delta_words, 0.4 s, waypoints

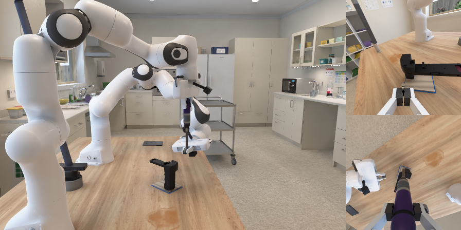R 60 132 1054, 1 100 -1, -46 0 -89, 30. L 63 381 1182, -46 20 -87, -84 21 50, 2. Camera 524, 0 16 99, 100 0 0

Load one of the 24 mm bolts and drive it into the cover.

R up 1 close 29 L right 16 up 11 near 86 tipnear 2 ccw 2 tipleft 14 close 2
